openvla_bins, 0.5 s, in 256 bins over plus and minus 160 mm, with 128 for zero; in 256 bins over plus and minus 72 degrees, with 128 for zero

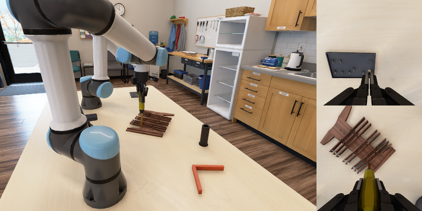R -92 -43 983, -3 93 36, 43 34 -84, 29. L -178 -154 1556, -19 94 29, 29 34 -90, 2. Camera 521, 3 -93 -37

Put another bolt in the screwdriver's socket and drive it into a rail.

128 128 128 128 128 128 56 147 156 50 102 166 139 0
